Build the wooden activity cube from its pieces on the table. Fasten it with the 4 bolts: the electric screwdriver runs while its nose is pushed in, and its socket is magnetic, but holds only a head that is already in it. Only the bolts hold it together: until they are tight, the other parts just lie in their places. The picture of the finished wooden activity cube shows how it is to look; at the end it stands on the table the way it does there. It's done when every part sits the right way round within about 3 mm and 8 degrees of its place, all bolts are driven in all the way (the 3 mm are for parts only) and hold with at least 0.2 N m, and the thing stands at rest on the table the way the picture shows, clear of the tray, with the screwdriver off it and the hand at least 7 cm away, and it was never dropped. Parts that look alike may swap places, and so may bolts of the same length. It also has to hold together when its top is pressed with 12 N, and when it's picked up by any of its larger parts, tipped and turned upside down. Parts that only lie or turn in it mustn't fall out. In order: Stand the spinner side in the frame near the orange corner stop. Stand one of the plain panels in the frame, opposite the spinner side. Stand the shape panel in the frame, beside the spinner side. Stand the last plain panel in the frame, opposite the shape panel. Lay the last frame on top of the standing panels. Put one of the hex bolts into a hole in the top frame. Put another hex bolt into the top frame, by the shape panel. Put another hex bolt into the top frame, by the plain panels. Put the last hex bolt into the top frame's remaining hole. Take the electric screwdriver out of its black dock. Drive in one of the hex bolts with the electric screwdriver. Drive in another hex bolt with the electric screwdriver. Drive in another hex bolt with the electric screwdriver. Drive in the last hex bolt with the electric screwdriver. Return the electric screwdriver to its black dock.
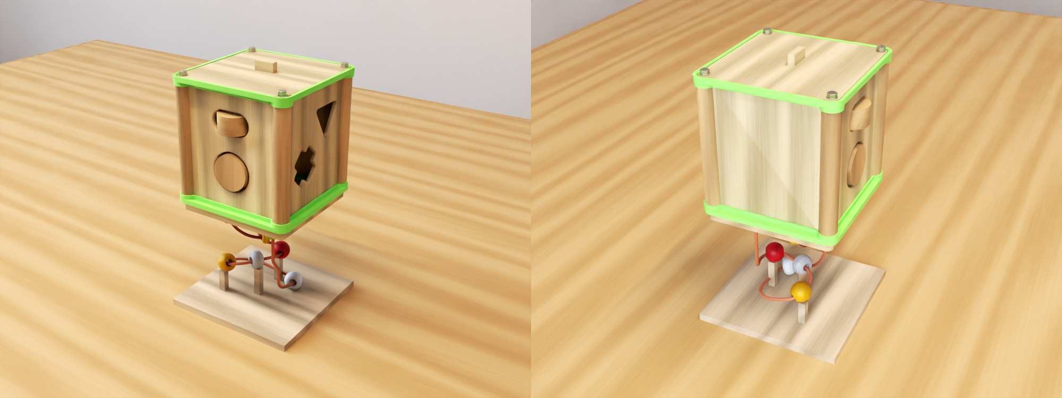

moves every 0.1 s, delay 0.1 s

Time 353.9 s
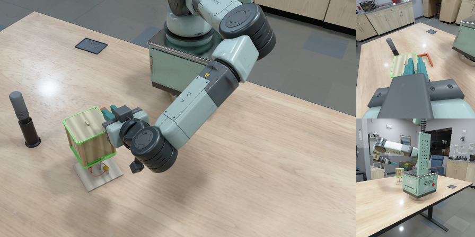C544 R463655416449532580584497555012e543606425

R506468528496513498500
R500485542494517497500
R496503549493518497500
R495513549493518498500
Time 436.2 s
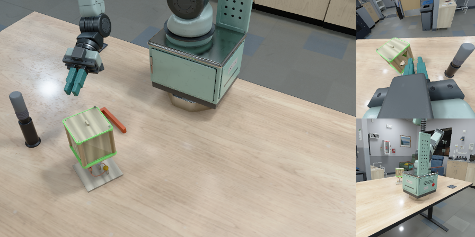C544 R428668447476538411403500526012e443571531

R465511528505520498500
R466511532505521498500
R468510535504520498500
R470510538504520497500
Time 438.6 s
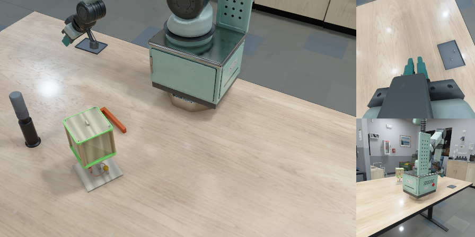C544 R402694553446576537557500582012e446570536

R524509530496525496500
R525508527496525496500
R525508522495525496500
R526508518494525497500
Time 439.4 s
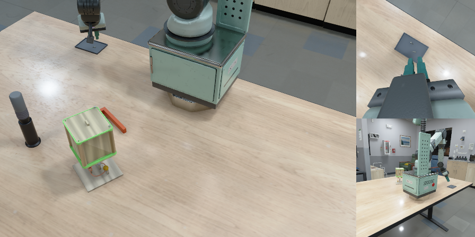C544 R424701572490587549598500521012e445571537

R520508504494527500500
R518508502493528501500
R516508499493528501500
R513508497493529502500
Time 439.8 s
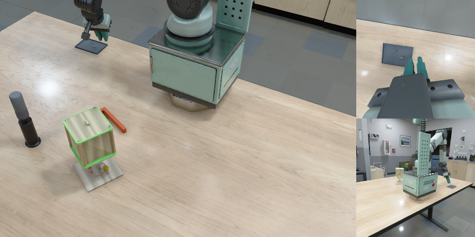C544 R433704574508591541598500480012e445572540

R511508495493529503500
R507508494494529503500
R502507494494529504500
R498505495494531505500
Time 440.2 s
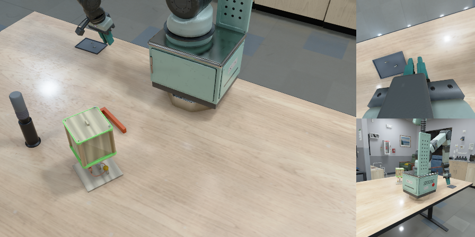C544 R437708572519595526580500440012e449574550

R494505496495531506500
R490505498496531506500
R486505501497531507500
R483504504497532508500
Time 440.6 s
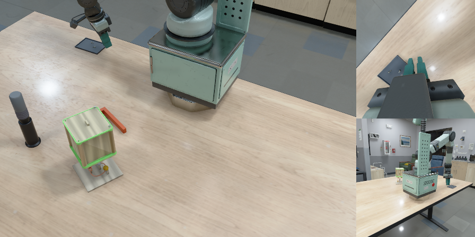C544 R435710570519598510545500411012e453577559

R481503506498531508500e511508520
R479503511499529507500e512510523
R481505515500525506500
R486507517500517505500
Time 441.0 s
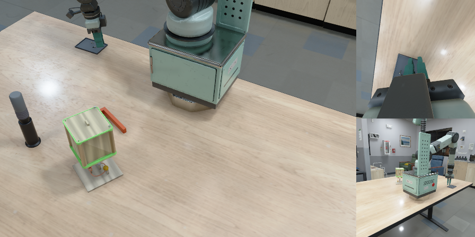C544 R427712573510600500500500400012e457581567

R490509515500510503500e505513514
R495510509
R498508503
R500504500
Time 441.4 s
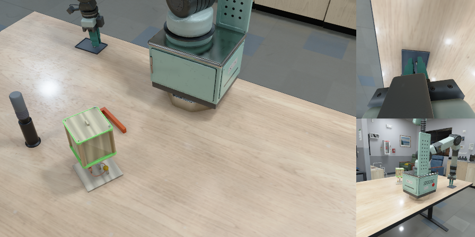C544 R422715579506600499482500402012e459586572

hold
hold
hold
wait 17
R501502500
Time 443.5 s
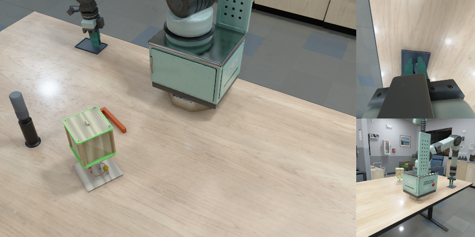C544 R422716579505600499483500401012e458587572

R501504500
R501504500
R501503500
R501503499
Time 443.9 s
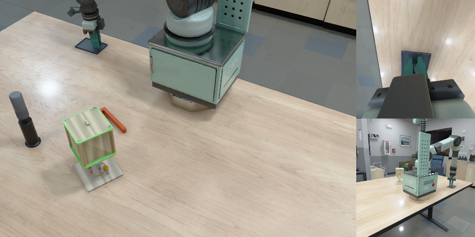C544 R423718579505600499483500401012e458588573

R500503499
R500502499
R500502500
hold
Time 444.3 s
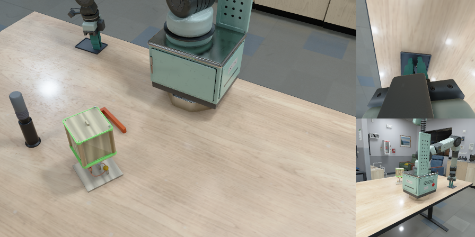C544 R423719579505600499483500401012e458588573

R500501500
R500501500
hold
R500500500
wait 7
R500500500500500500488
hold
hold
hold
hold
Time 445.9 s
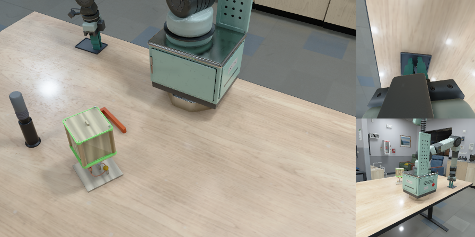C544 R423719579505600499483500401012e457589573

hold
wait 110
R499497498
R499490493
R500486483500499500500
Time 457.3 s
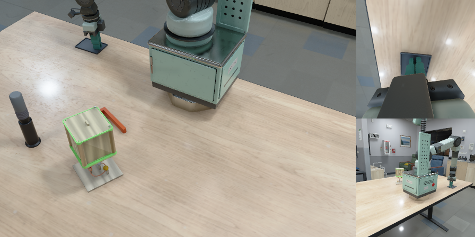C544 R423719579505600499483500401006e457588572

R501487468500496499500
R504489457500492497500
R507487449500488496500
R510486446499484494500
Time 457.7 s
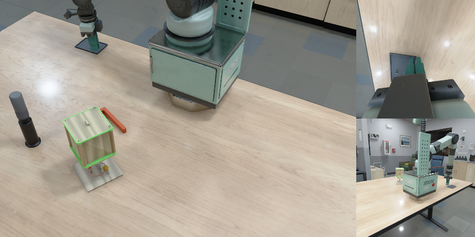C544 R423713566507600500489500401006e454581565

R511485445500481493500
R512483446501479493500
R514482450501479493500
R516482450501477493500
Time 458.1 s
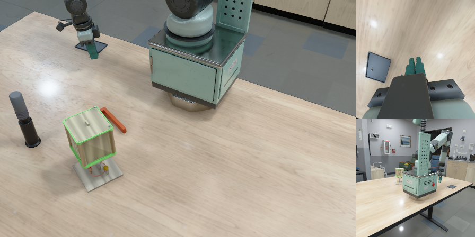C544 R427706543515599503516501401006e449574550

R517484453502477493500
R517484453503477493500
R516483453504476493500
R514481452505475493500
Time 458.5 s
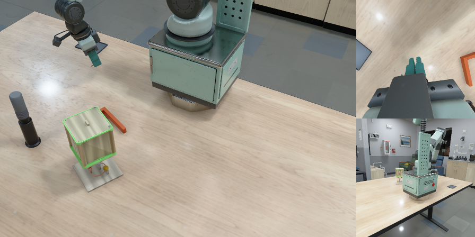C544 R434699522523597513548500413006e447568534

R512480451506474493500
R510479451506474494500
R509477453506474495500
R508475454507474495500
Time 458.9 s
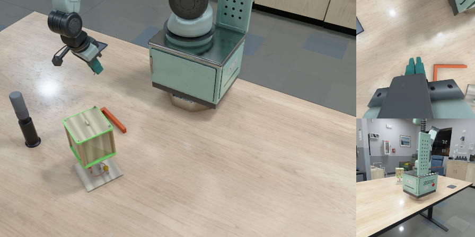C544 R439690501524592530578500438006e446564516

R508475453508474496500
R506476454508474497500
R503476455508474498500
R500475453508475499500
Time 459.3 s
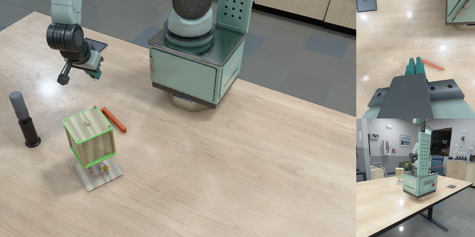C544 R441679481513587548596500472006e448562499

R498477453508476499500
R498477451508476500500
R499477451507476501500
R501477452507478502500
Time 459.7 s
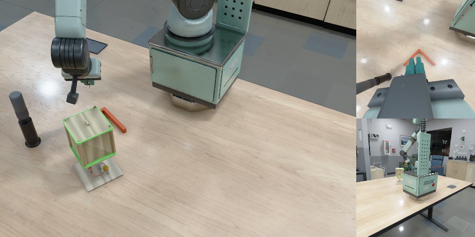C544 R440669460494580559600500510006e452564482

R502477451507478502500
R502478450506478503500
R502479450505479503500
R502479448506480503500e514512470
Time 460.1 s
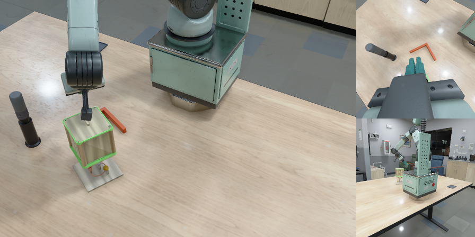C544 R440659439472574561591500542006e458566468

R502482448505481504500
R504488447504482504500
R505500449503484504500
R503514461503488503500
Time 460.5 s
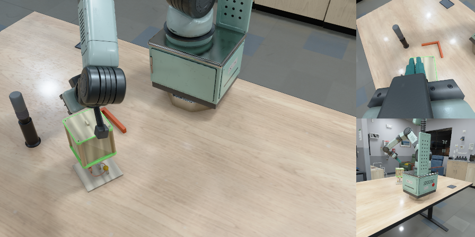C544 R441651416452568556575500566006e465572455

R499527478502492502500
R495530494500496501500
R495524501
R497515502
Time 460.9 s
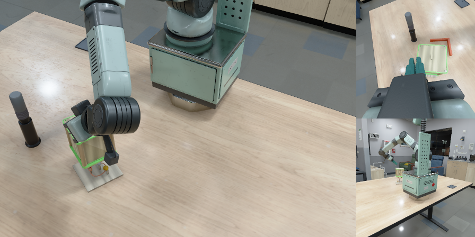C544 R441660405443564551567500575006e467581445

R497509502500500500500
R497506502
hold
hold
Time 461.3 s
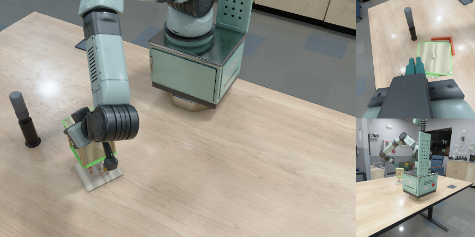C544 R440665406443564551566500575006e466584445

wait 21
R501501499
R503502499
R502502499
hold
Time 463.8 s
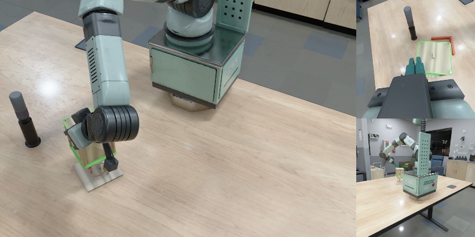C544 R440665406443564551566500575006e466584444

R500502500
R500503500
hold
R499501499
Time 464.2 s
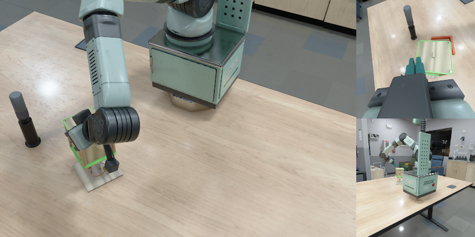C544 R440666406443564551566500575006e466585444

hold
hold
hold
hold
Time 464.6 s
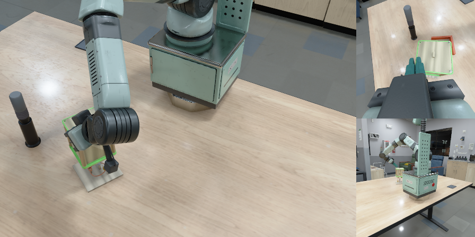C544 R440666406443564551566500575006e466585444

hold
hold
hold
hold
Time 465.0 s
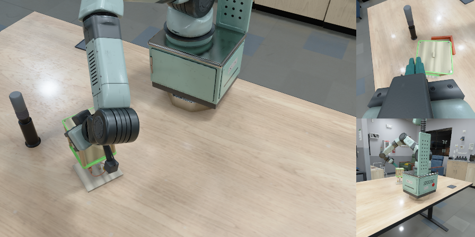C544 R440666406443564551566500575006e466585444

hold
hold
hold
hold
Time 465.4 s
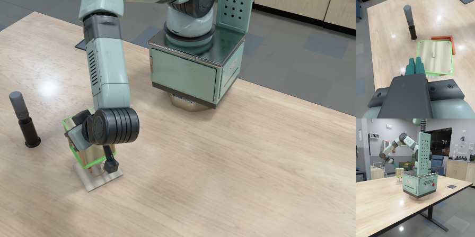C544 R440666406443564551566500575006e466585444

hold
hold
hold
hold
